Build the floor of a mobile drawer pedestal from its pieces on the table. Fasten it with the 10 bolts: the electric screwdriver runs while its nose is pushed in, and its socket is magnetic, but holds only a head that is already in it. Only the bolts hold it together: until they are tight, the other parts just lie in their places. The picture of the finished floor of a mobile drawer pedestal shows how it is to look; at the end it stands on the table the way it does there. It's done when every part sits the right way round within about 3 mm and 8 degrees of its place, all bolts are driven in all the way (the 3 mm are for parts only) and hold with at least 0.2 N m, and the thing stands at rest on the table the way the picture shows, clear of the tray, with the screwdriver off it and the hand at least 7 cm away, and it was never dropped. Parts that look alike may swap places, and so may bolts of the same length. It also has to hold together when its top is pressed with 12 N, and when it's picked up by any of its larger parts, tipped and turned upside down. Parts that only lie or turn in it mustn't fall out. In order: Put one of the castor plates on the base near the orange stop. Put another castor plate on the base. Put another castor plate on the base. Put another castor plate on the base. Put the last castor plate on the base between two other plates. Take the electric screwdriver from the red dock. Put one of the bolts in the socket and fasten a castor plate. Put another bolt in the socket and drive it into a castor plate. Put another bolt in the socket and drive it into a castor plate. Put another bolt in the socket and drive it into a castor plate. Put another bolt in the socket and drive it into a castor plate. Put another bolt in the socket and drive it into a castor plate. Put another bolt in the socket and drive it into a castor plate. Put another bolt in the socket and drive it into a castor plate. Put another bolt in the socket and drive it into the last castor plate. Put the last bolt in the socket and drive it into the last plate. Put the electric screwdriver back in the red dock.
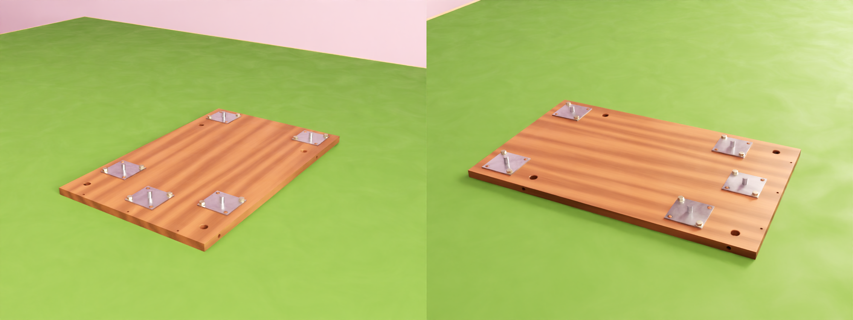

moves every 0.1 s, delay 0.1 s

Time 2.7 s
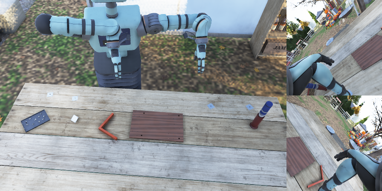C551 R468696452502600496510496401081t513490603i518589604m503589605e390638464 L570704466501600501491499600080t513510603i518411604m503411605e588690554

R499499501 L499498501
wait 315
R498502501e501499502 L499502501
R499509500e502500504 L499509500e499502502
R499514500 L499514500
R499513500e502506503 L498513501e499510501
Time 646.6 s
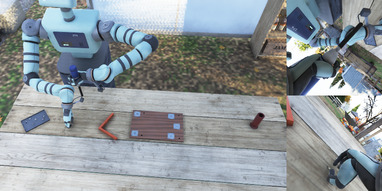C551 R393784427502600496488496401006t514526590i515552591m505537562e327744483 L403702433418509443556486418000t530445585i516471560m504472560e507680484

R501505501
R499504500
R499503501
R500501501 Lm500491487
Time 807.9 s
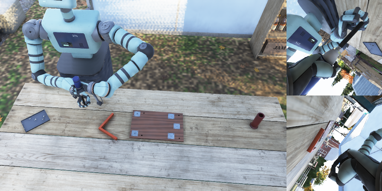C551 R411760437514519403597476509000t514534590i516542591m506536558e322766513 L401720436408507462537487408000t531445585i516471560m504472560e501687476

R499498502
hold
hold
Lm500491488
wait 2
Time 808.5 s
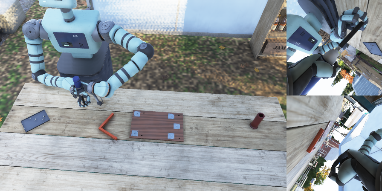C551 R411760437514519403597476509000t514534590i516542591m506536558e322766513 L401720436408507462537487408000t531445585i516471560m504472560e501687476

hold
hold
hold
Lm501491487
hold
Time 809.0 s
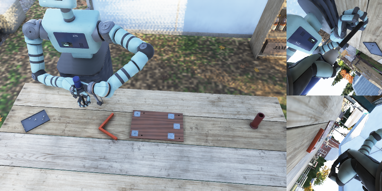C551 R411760437514519403597476509000t514534590i516542591m506536558e322766513 L401720436408507462537487408000t531445585i516471560m504472560e501687476

hold
hold
hold
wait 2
Lm500491488
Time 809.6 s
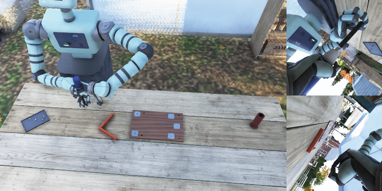C551 R411760437514519403597476509000t514534590i516542591m506536558e322766513 L401720436408507462537487408000t531445585i516471560m505472560e501687476

hold
hold
Lm499491487
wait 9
Lm500491488
hold
hold
hold
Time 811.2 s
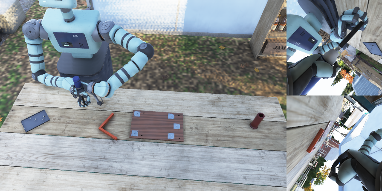C551 R411760437514519403597476509000t514534590i516542591m506536558e322766513 L401720436408507462537487408000t531445585i516471560m504472560e501687476

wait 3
Lm501491487
hold
hold
Lt497493496
hold
hold
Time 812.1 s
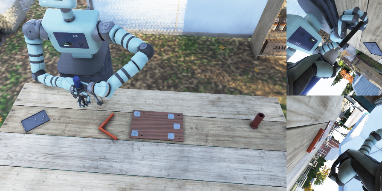C551 R411760437514519403597476509000t514534590i516542591m506536558e322766513 L401720436408507462537487408000t530445585i516471560m505472560e501687476

hold
Lm500491488
hold
hold
Lm499491487
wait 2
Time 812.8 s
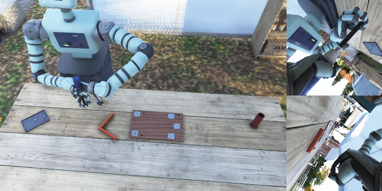C551 R411760437514519403597476509000t514534590i516542591m506536558e322766513 L401720436408507462537487408000t530445586i516471560m505472560e501687476

hold
hold
Lt498493495
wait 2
R498499501500500501500t500501500i500499500 L502497501
R497500500502500504500t500498500i499504501m499500502 L507496499
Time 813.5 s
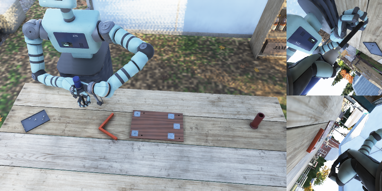C551 R411760437514519403597476509000t514534590i516542591m506536558e322766513 L401720436408507462537487408000t530445585i516471560m504472560e501687476

R494502500504500509500t500494500i499508501 L516495496
R489504500505499513500t501493500i499510501m500499503 L527495492500499500500m500491488
R484504500507499514500t500495500i499507500m500500502 L537495489500497500500
R478504500510499511500 L543495487500494500500
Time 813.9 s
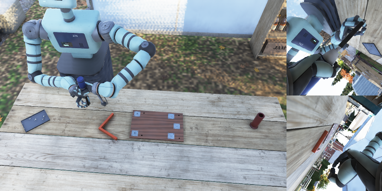C551 R408761437511526404599488508000t515530590i515548592m505536560e318763507 L409719434408507461538487408000t530445585i516471560m504472560e504686480

R475502500513499507500t500499500m500501501 L545496485500490500500m501491487
R474500499518500503500 L544497484500484499500i502493483
R475499498521500502500 L544499484500481499500e514493523
R476499498522499502500 L544500484500480500500
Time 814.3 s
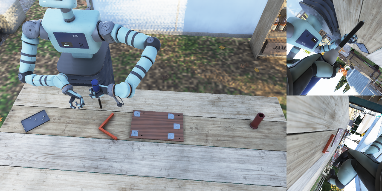C551 R397764437508546412600498508005t515527590i515552592m505536562e308755499 L429718426416506447552487416000t530445585i517471560m505472560e511685489

R476499497522497502500 L543499484500479500500t499493496
R477500497522493502500 L541499484501479499500
R477499497520489502500e474459476 L540500484500479499500
R477499498518486503500 L541503486500479500500t498492495m499491488e505496515
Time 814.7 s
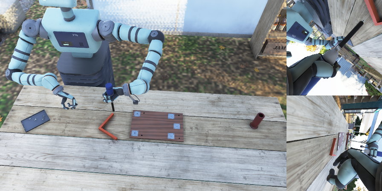C551 R387765437511572432599498514005t515527590i515552592m505536562e297740491 L449719417436507424575488436000t531445585i517471560m505472560e516682499

R476499498516484503500 L543505488500480500500
R475498498512482502500 L544505489500480499500
R473499499507480501500e491483502 L544507490500479499500i501493483
R472500499503479501500 L543509490500479500500
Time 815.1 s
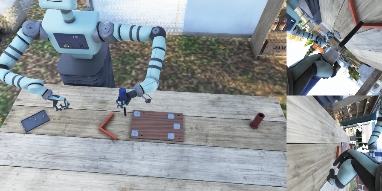C551 R377766437521586454593497537005t515527590i515552592m505536562e287725484 L469722409462506408591487461000t531445585i517471560m505472560e518681505

R470501498501477500500 L543509490500479500500
R469503498501477500500 L542510489501479499500
R469503498501477500500 L542508489501479499500
R469502499500477499500 L542508492500479500500t497492495
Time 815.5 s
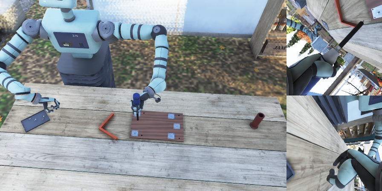C551 R365767436534587465575497566005t515527590i515552592m505536562e285723487 L490727403492506400599487492000t531445585i517471560m504472560e520681508

R469501499500477500500 L543509494500479500500
R469502499501477502500 L544509493500479500500i500493484
R471503498502478504500 L544510493500479500500
R474503497503480508500 L543509494501479500500
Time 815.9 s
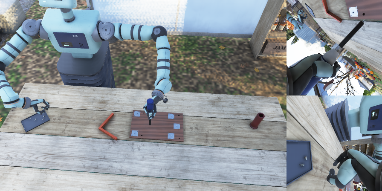C551 R351768435544588482544496590005t515527590i515552592m505536562e286719484 L514732398527505404596488526000t531445585i516470560m504472560e520684508

R475503497504483512500 L542508494501481500500
R473504498505488516500 L543508492500485500500
R472507499505493520500 L541509492500490500500t497492495m501491488
R472513499505497521500 L535512494
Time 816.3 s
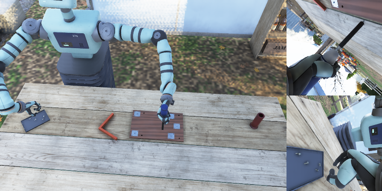C551 R340770433533594496524496597005t515527590i515552592m505536562e290714479 L532736395548506412587487547000t531445585i516470560m504472560e520688506

R473518499504499520500 L525514496i501493483e493517481
R478519499503500517500 L514515497
R484517500502500512500 L506512497500499500500
R488513501501500506500 L502506500
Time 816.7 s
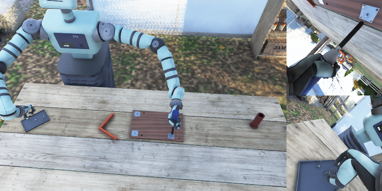C551 R328777433505600504522495597005t515527590i515552592m505536562e295713475 L545743392551506414586487550000t530445586i516470560m505472560e517696499

R493508502e508503499 L500502502
R497503502499500501500 Li502493483
L498498502
hold
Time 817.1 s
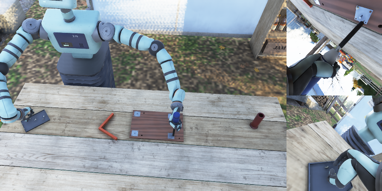C551 R325781433499600504523496597005t515527590i515552592m505536562e297714475 L546746392552505415585487551000t530445586i516470560m505472560e516698497

R499498501 L498497501501499501500t498492495m500491488
L498497501
hold
hold
